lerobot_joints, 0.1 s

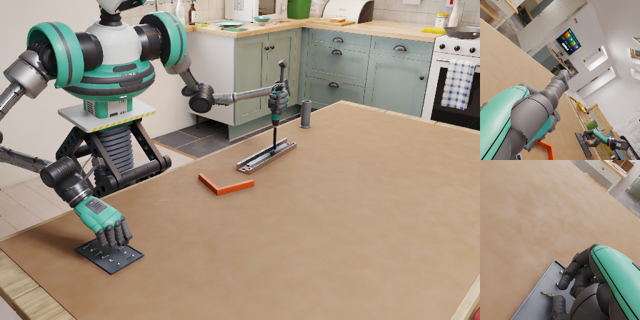R joints 7 56 -8 101 62 -47 0, 509 -349 21, 6 13 -99, 97 21 8, 1, tips 17 35 106, 18 59 108, 7 43 74, -10 40 66, -21 39 59. L joints 4 29 34 92 118 -92 15, 405 339 220, -16 -99 1, -99 16 0, 0, tips 65 -95 79, 22 -49 84, 5 -47 84, -11 -43 82, -29 -54 80. Torso joints 235. Base. Camera 1334 -843 658, -60 69 -41, 75 66 1
{"right_j1.pos": 7.2, "right_j2.pos": 56.3, "right_j3.pos": -7.8, "right_j4.pos": 100.6, "right_j5.pos": 62.0, "right_j6.pos": -47.3, "right_j7.pos": 0.2, "right_grip.pos": 1, "right_thumb_x.pos": 17.0, "right_thumb_y.pos": 35.3, "right_thumb_z.pos": 106.2, "right_index_x.pos": 18.2, "right_index_y.pos": 58.6, "right_index_z.pos": 108.1, "right_middle_x.pos": 6.7, "right_middle_y.pos": 43.3, "right_middle_z.pos": 73.8, "right_ring_x.pos": -9.8, "right_ring_y.pos": 40.1, "right_ring_z.pos": 65.8, "right_little_x.pos": -21.4, "right_little_y.pos": 39.1, "right_little_z.pos": 59.2, "left_j1.pos": 4.3, "left_j2.pos": 29.4, "left_j3.pos": 34.2, "left_j4.pos": 92.0, "left_j5.pos": 117.8, "left_j6.pos": -91.7, "left_j7.pos": 15.3, "left_grip.pos": 0, "left_thumb_x.pos": 65.2, "left_thumb_y.pos": -95.4, "left_thumb_z.pos": 79.3, "left_index_x.pos": 21.8, "left_index_y.pos": -49.4, "left_index_z.pos": 84.2, "left_middle_x.pos": 5.0, "left_middle_y.pos": -46.9, "left_middle_z.pos": 84.1, "left_ring_x.pos": -11.3, "left_ring_y.pos": -42.9, "left_ring_z.pos": 82.2, "left_little_x.pos": -29.5, "left_little_y.pos": -54.4, "left_little_z.pos": 80.5, "t1.pos": 234.7, "forward.pos": 0.0, "left.pos": 0.0, "turn_left.pos": 0.0}

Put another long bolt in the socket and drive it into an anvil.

{"right_j1.pos": 11.7, "right_j2.pos": 56.2, "right_j3.pos": -10.9, "right_j4.pos": 98.7, "right_j5.pos": 63.3, "right_j6.pos": -51.7, "right_j7.pos": -1.7, "right_grip.pos": 1, "right_thumb_x.pos": 17.0, "right_thumb_y.pos": 34.9, "right_thumb_z.pos": 106.1, "right_index_x.pos": 18.2, "right_index_y.pos": 58.9, "right_index_z.pos": 107.2, "right_middle_x.pos": 6.6, "right_middle_y.pos": 43.3, "right_middle_z.pos": 73.8, "right_ring_x.pos": -9.8, "right_ring_y.pos": 40.1, "right_ring_z.pos": 65.9, "right_little_x.pos": -21.3, "right_little_y.pos": 39.1, "right_little_z.pos": 58.9, "left_j1.pos": 4.4, "left_j2.pos": 29.2, "left_j3.pos": 34.0, "left_j4.pos": 91.2, "left_j5.pos": 117.8, "left_j6.pos": -91.8, "left_j7.pos": 15.3, "left_grip.pos": 0, "left_thumb_x.pos": 64.4, "left_thumb_y.pos": -95.5, "left_thumb_z.pos": 79.7, "left_index_x.pos": 21.8, "left_index_y.pos": -48.9, "left_index_z.pos": 80.5, "left_middle_x.pos": 5.0, "left_middle_y.pos": -46.7, "left_middle_z.pos": 80.4, "left_ring_x.pos": -11.5, "left_ring_y.pos": -43.7, "left_ring_z.pos": 79.9, "left_little_x.pos": -29.5, "left_little_y.pos": -54.7, "left_little_z.pos": 80.3, "t1.pos": 234.4, "forward.pos": 0.0, "left.pos": 0.0, "turn_left.pos": 0.0}
